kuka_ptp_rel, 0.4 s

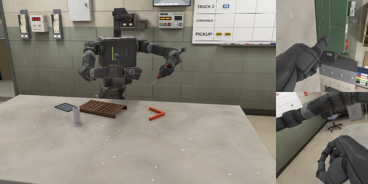R joints 70 19 -45 57 124 -92 -11, 493 -30 246, -77 45 -46, 43 89 15, 0, tips 18 39 106, 20 51 108, 7 45 63, -10 43 56, -22 42 51. L joints 89 18 -79 48 139 -24 71, 759 3 351, 21 -94 27, -79 0 62, 0, tips 67 -94 79, 22 -45 76, 5 -39 71, -12 -39 71, -29 -50 76. Torso joints 249. Base. Camera 1905 -591 618, -88 36 -31, 38 93 -1

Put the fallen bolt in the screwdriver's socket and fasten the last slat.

R: PTP_REL {A1 -4.52, A2 2.59, A3 0.97, A4 5.16, A5 1.06, A6 8.67, A7 13.46}
